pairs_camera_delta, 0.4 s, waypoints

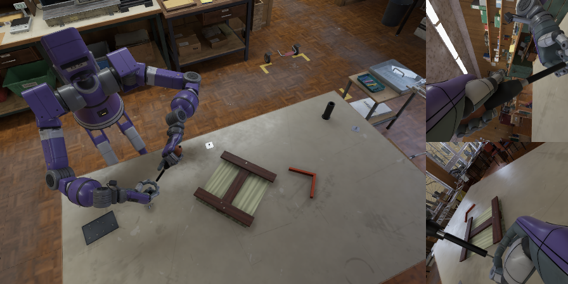R -251 181 1095, 52 -50 69, 75 66 -8, 0, tips 18 39 106, 19 52 108, 7 44 66, -10 42 59. L -133 109 994, 48 88 2, 56 -33 76, 0, tips 66 -96 78, 21 -30 73, 5 -26 65, -11 -24 59. Base. Camera 1119, -5 -61 -79

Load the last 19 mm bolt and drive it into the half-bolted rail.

R: position x=+0 y=+1 z=+1 thumb thumb_x=+0 thumb_y=-2 thumb_z=+0 index index_x=+0 index_y=+2 index_z=+0 middle middle_x=+0 middle_y=+0 middle_z=+0 ring ring_x=+0 ring_y=+0 ring_z=+0 | L: position x=+0 y=-1 z=+0 rotation rx=+0.2 ry=-0.2 rz=+0.1 thumb thumb_x=-1 thumb_y=+0 thumb_z=+1 index index_x=+0 index_y=+0 index_z=-4 middle middle_x=+0 middle_y=-4 middle_z=-4 ring ring_x=+0 ring_y=-3 ring_z=-4
